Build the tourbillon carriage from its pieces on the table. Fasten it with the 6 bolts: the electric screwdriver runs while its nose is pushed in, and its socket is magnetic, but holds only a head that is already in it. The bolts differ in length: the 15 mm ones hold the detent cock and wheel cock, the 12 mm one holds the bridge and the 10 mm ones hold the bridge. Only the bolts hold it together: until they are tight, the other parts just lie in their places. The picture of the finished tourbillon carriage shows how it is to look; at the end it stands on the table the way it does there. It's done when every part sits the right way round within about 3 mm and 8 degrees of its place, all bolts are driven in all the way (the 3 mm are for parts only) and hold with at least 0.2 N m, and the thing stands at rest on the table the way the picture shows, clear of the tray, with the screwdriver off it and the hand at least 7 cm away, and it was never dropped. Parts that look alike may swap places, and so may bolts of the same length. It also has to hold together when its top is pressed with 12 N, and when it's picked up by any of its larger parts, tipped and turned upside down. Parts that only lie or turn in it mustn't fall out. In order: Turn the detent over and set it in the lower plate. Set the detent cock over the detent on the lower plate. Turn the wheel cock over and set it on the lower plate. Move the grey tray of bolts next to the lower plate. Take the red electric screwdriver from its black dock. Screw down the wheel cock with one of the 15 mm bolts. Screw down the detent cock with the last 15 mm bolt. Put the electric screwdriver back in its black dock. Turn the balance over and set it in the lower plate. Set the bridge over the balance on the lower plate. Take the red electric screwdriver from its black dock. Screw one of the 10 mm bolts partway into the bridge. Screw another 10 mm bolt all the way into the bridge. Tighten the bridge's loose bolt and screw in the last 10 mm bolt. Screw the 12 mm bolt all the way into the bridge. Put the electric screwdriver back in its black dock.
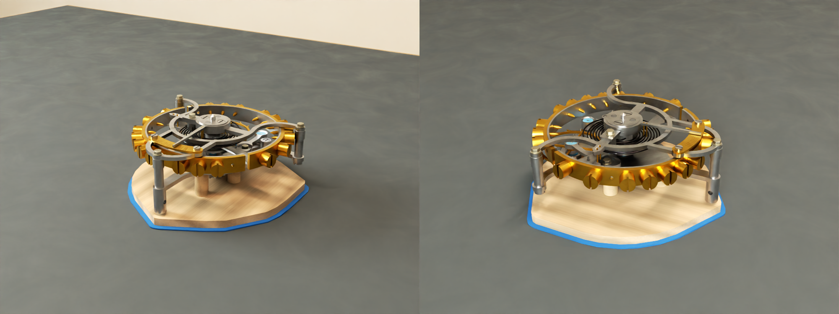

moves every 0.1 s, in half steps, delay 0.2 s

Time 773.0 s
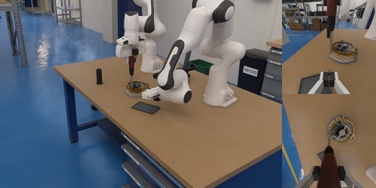C524 R488620645501600500583500556035e509520751 L513653614432518571572501569002e589532591

R500512500
hold
R500512502
hold
hold
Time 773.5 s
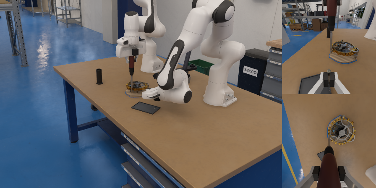C524 R488621644501600500582500557035e509520751 L513653614432518571572501569002e589532591

hold
hold
hold
hold
hold
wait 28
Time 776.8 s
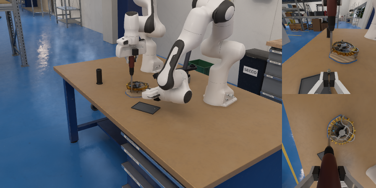C524 R488621645501600500583500556035e509520751 L513653614432518571572501569002e589532591

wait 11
R500510502
R500502502
R500492502
R500482500
R500474500
R505450493
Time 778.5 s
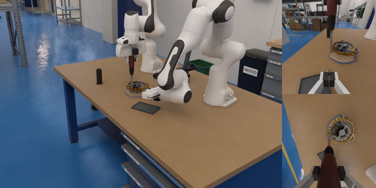C524 R488619645500600499583500556035e510519752 L513653614432518571572501569002e589532591

R511434484
R527436462
R545446440
R557458430
R561460427
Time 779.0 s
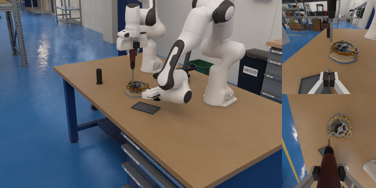C524 R492607639501600500583500556035e511519751 L513653614432518571572501569002e589532591

R561464425
R561468425 L500500500
R554480432e490534447
R546492444
R526512466
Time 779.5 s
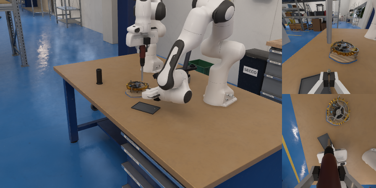C524 R507598620500600500583500556035e509527738 L513653614432518571572501569002e589532591

R512522487
R502520500
hold
hold
hold
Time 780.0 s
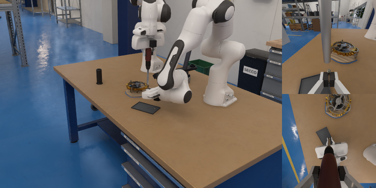C524 R512601615500600500583500556035e508530733 L513653614432518571572501569002e589532591

hold
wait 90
R502502500
R504510501
R504516501
R502516502
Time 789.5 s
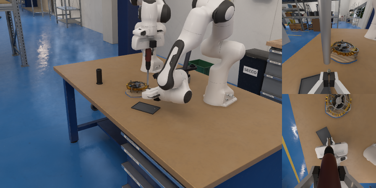C524 R513602615500600500583500556035e508530733 L513653614432518571572501569002e589532591

R502512500
R502508500
R500504500
hold
hold
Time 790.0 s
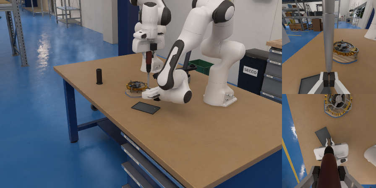C524 R513605615500600500583500556035e508530733 L513653614432518571572501569002e589532591

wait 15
R500500500
hold
R500502500
R500506500
R500508500
R500508500
